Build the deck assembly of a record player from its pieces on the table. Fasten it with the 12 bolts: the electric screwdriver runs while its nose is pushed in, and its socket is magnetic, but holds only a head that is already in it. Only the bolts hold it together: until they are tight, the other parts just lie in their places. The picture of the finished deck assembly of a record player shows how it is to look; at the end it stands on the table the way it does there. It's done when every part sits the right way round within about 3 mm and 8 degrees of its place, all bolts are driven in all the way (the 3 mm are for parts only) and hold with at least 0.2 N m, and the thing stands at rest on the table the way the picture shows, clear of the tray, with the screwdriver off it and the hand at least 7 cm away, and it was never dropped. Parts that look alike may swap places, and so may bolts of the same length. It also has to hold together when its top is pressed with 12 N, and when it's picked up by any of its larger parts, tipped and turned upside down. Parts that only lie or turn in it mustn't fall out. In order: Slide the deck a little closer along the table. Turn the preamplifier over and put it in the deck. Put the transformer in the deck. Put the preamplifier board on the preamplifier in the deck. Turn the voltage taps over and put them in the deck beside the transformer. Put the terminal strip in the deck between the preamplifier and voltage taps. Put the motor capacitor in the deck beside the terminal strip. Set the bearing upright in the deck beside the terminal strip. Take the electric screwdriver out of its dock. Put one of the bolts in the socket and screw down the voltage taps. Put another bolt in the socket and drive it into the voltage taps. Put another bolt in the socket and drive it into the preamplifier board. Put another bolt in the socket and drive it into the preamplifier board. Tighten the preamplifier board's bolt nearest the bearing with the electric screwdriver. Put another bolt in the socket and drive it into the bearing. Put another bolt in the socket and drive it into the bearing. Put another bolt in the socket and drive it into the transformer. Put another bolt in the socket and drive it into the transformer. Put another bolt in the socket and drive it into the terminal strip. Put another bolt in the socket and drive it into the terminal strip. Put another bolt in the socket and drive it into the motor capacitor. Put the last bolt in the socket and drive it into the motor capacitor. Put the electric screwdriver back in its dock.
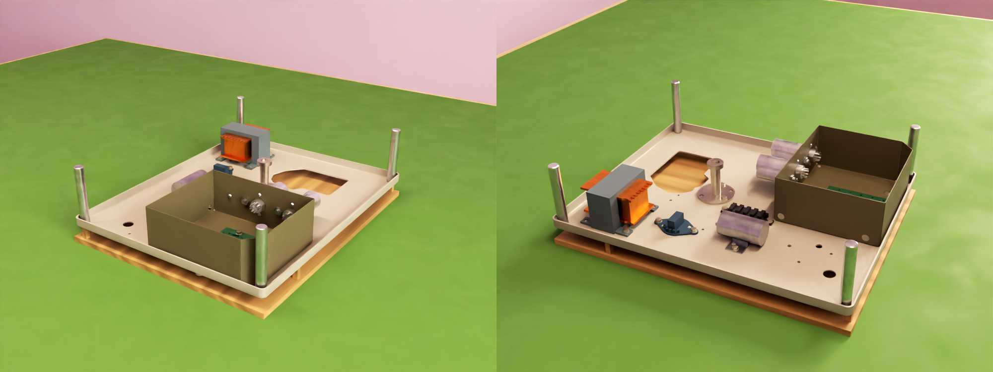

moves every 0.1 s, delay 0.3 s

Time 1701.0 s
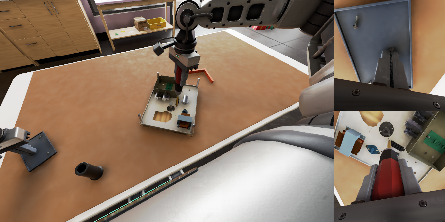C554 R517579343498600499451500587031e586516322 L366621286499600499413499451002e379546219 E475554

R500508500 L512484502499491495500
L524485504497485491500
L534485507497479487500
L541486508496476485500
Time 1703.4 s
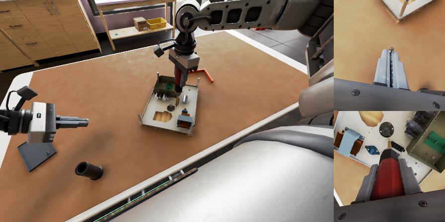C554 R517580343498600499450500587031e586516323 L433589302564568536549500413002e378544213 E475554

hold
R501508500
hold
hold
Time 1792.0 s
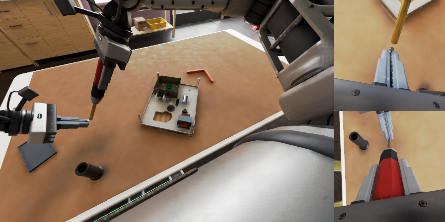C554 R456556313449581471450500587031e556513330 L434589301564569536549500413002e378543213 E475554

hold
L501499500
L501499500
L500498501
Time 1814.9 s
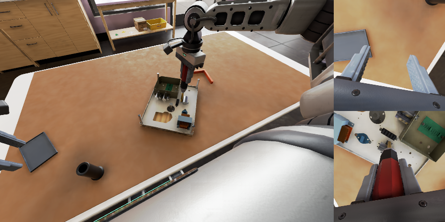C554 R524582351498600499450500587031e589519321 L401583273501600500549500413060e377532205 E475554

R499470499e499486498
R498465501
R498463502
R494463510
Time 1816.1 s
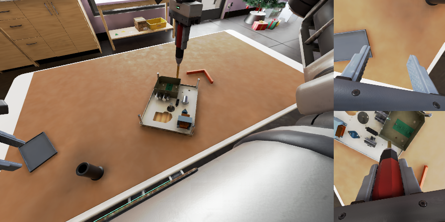C554 R514555373498600498451501587031e569509327 L401583272500600500549500413060e377532204 E475554

R495524515
R497528509e493510503
R500529504
R501526500
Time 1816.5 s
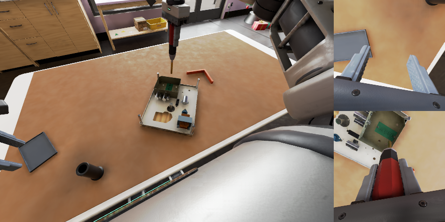C554 R510561382498600499451500587031e559513330 L401583272500600500549500413060e377532205 E475554

R501523499
R500515499
hold
hold
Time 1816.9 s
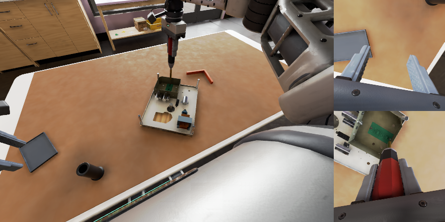C554 R510575384498600499450500587031e559518330 L401583272500600500549500413060e377532204 E475554

hold
R500499500
hold
hold
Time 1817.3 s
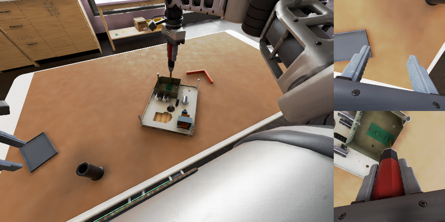C554 R510577384498600499450500587031e559519331 L401583272500600500549500413060e377532204 E475554

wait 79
R500500500
R500501500
R500503500
R500505500
R500505500
R499503500
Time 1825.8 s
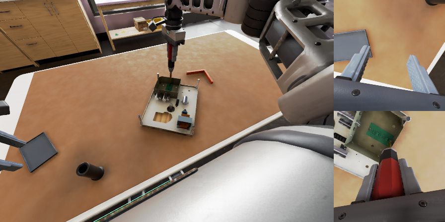C554 R510578384498600499450500587031e559519331 L401583272500600500549500413060e377532204 E475554

R499501500
R499501501
R500502501
R501504500
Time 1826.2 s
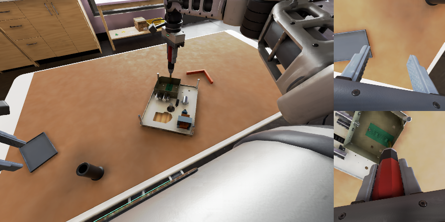C554 R510580384498600499450500587031e559520331 L401583272500600500549500413060e377532204 E475554

R501506499
R501507500
R501507500
R501507499
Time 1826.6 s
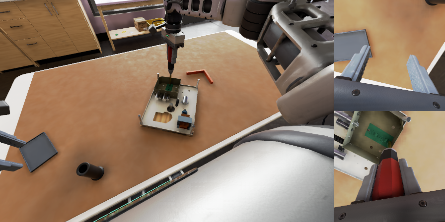C554 R510581384498600499450500587031e558521331 L401583273500600500549500413060e377532205 E475554

R501506499
hold
hold
hold
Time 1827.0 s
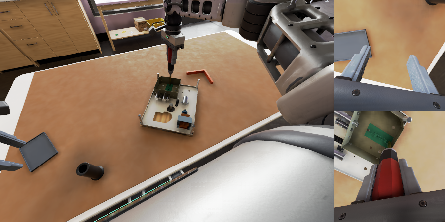C554 R510582384498600500450499586031e559521331 L401583273500600500549500413060e377532205 E475554

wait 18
R501502500
R501497500
R501491499
R500486499
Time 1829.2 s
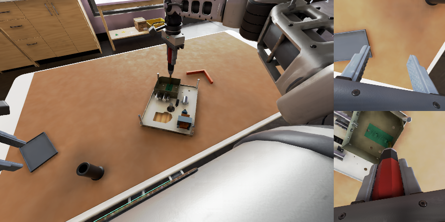C554 R510581384498600499450499587031e559521331 L401583273500600500549500413060e377532205 E475554

R498474491
R495469480
R494480469
R494498462
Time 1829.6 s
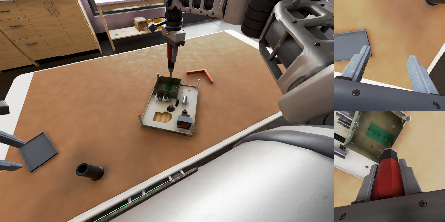C554 R509574381498600499450500587031e559518330 L401583272501600500549500413060e377532204 E475554

R495514469e514500497
R496520483
R498515494
R499506499
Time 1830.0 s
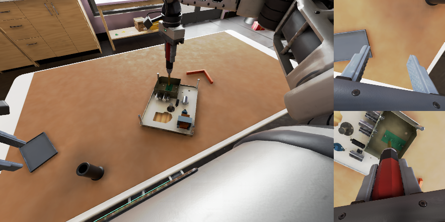C554 R507574369498600500450500587031e567514329 L401582272501600500549500413060e377531205 E475554

hold
hold
hold
hold
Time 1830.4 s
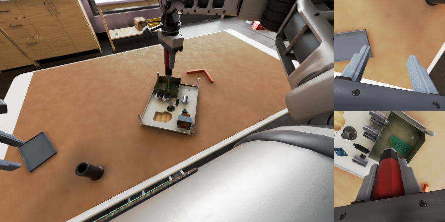C554 R506577368498600499450500587031e567516329 L401582272500600500549500413060e377531205 E475554

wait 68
R500499499
R500501499
R499503500
R498503501
R497502501
hold
R500501500
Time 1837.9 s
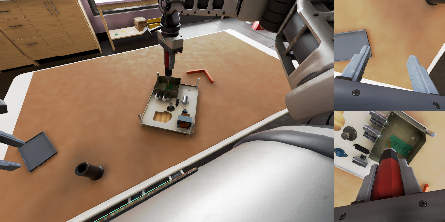C554 R506578368498600499451500587031e567516329 L401582272500600500549500413060e377531205 E475554

R500502500
R500503500
R500503500
R500505500
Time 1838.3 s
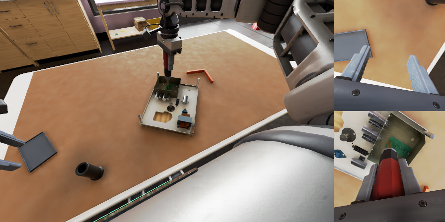C554 R506579368498600499450500587031e566517329 L401582272500600500549500413060e377531205 E475554

R500506500
R500507500
R500507500
R500507499
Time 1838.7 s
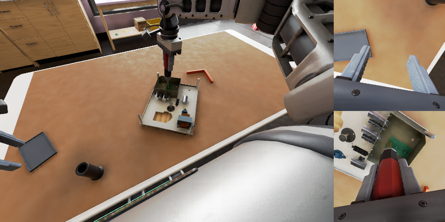C554 R505580368498600499450500587031e566517329 L401582273500600500549500413060e377532205 E475554

hold
R500507500
hold
R500505501
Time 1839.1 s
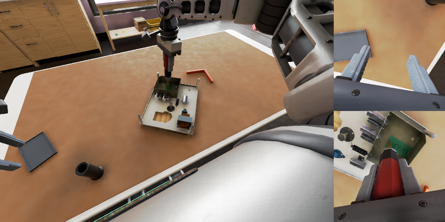C554 R505581368499600499450500587031e566517330 L401582273500600500549500413060e377532205 E475554

hold
hold
hold
hold
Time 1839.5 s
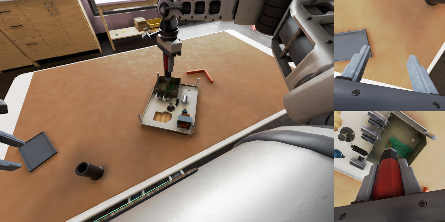C554 R505581368499600499450500586031e566518330 L401582273500600500549500413060e377532205 E475554

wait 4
R500501500
R500496499
R500491499
R499486499
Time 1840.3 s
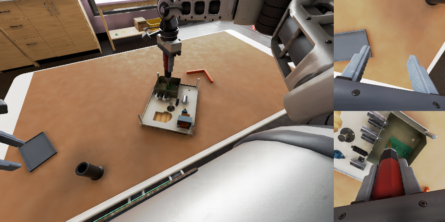C554 R505580368499600499450500587031e566517330 L401582273500600500549500413060e377532205 E475554

R499473500
R500466500
R504464496
R508466489
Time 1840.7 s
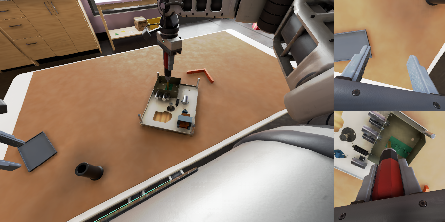C554 R505574368498600499450500587031e566515329 L401582272501600500549500413060e377531205 E475554

R515471478e522485492
R522477467
R527480461500500499500
R527482460
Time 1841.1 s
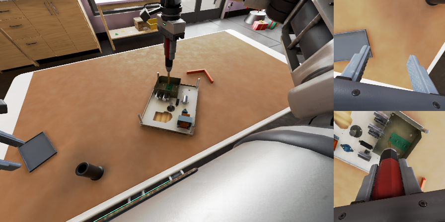C554 R508562365498600499450500587031e571509327 L401582272501600500549500413060e377531204 E475554

R525482461 L500500500
R525482461
R526481461500500499500e529497482
R526481462
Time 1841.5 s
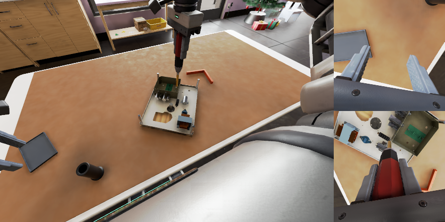C554 R518555349499600500450499587031e586508320 L401583272501600500549500413060e377532204 E475554

R522484466
R518488473
R511492483
hold
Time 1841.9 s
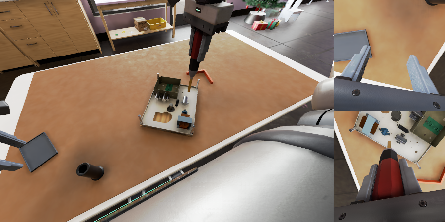C554 R529547333499600501450499587031e598508313 L401583273501600500549500413060e377532205 E475554

hold
hold
R500499500
hold
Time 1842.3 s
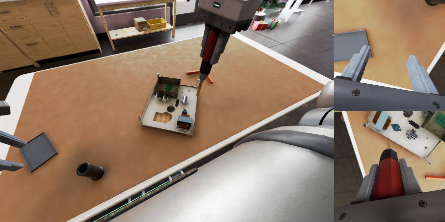C554 R533545327500600500450500587031e600509311 L401583273501600500549500413060e377532205 E475554

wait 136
B496500500
B487500500
B479500500
B480500500
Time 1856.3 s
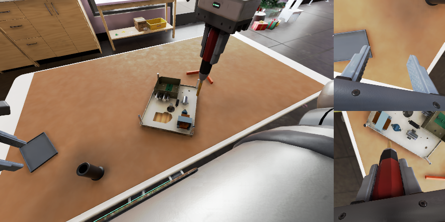C554 R533545327500600500450500587031e600509310 L401584272501600500549500413060e377532204 E475554

B490500502
R496500502 L498501499499499500500 B497500510
R490500504500498499500 L495501493499497500500 B498500523
R484498503500495499500 L493500483500495500500 B494500538
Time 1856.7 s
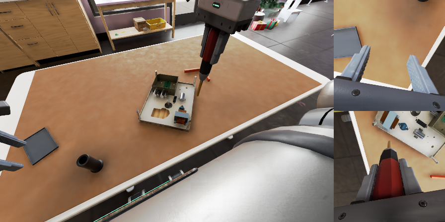C554 R533545327499600500450499587031e600509311 L401583273500600500549500413060e377532205 E475554

R479497502500494500500 L491500477501494500500 B491500552
R477499503500494500500 L491500476500494500500 B488499562
R480499503500495500500e484491507 L492500479500495500500 B487499569
R485499501501496501500 L494499483500496500500 B486499573
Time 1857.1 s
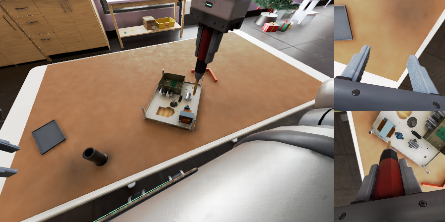C554 R527545328500600500446500584031e595507314 L399583267500600500554500416060e378531198 E475554

R489498500501497501500 L496499488500497500500 B486499575
R493499501500498500500 L498500494 B487499572
R499499501 L500500500 B488499567
R506499500500501500500 L502500506500502500500 B490499558
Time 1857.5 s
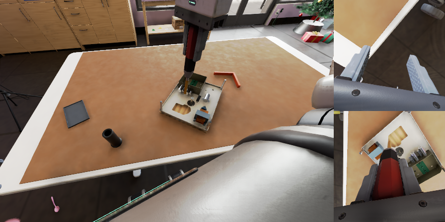C554 R520544329500600500440500580031e590503317 L396583259500600500560500420060e380529189 E475554

R512499498500503500500 L504500511500503500500 B492500547
R516499498500505500500 L506500516500504500500 B494500533
R520499498500506500500 L507500521500505500500 B496500519
R523499496500506500500 L509500523500506501500
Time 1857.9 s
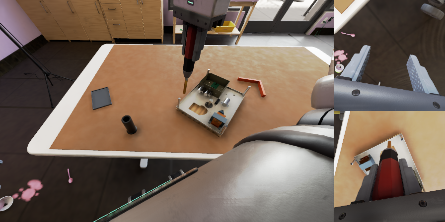C554 R522544329500600500441500581031e591504316 L397583261500600500558500419060e379529191 E475554

R522499496500505500500 L510499522500506501500
R516499497500504500500 L507500516500504500500
R508499498 L503500509500502500500
R503499498500501500500
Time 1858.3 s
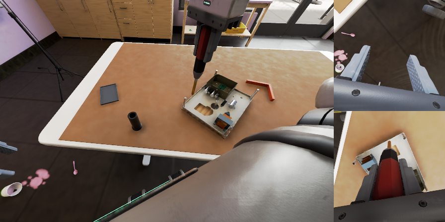C554 R530544327500600500448500586031e598507312 L400583270500600500551500414060e377532202 E475554

L501500501500501500500
R501499500
hold
hold
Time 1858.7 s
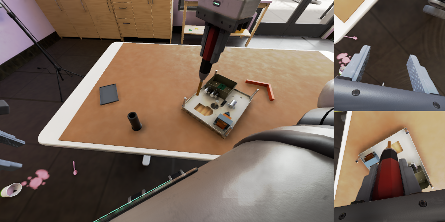C554 R533544327500600500450500587031e600508311 L401583273500600500549500413060e377532205 E475554

hold
hold
L500500500
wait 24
R494499499
R481500496
R467502494
R455504492
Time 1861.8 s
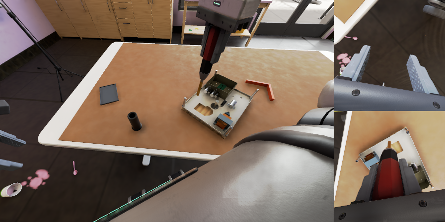C554 R533544327500600500450500587031e600508311 L401583273500600500549500413060e377532205 E475554

R448504490500500501500
R445502488e453482517
R445499488
R447498490499500501500
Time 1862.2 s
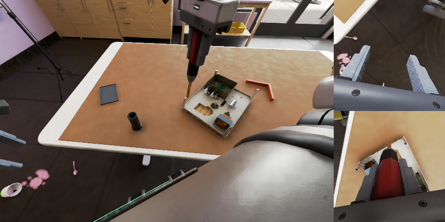C554 R517546324500600500450500587031e585503319 L401583273500600500549500413060e377532205 E475554

R448500492499500502500
R450504493e453493504
R452511493
R454520493
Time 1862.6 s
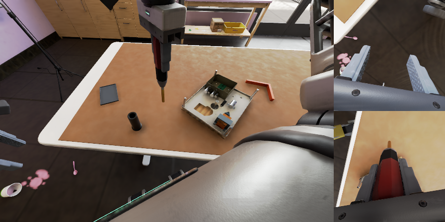C554 R492547320499600499450500587031e564497324 L401583273500600500549500413060e377532205 E475554

R461525494500500501500
R472523495
R484515496
R493506498
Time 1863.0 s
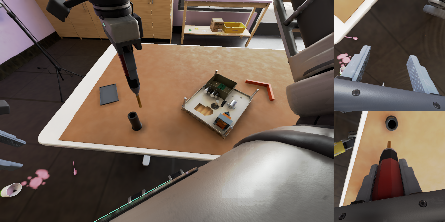C554 R473555317498600499450500587031e545499325 L401583273500600500549500413060e377532205 E475554

hold
hold
hold
hold
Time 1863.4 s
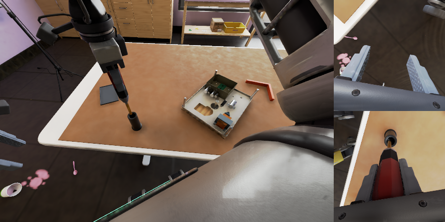C554 R468559316498600499450500587031e541501325 L401583273500600500549500413060e377532205 E475554

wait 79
R500503501
R499509501
R499514502
R500515501
R501516500
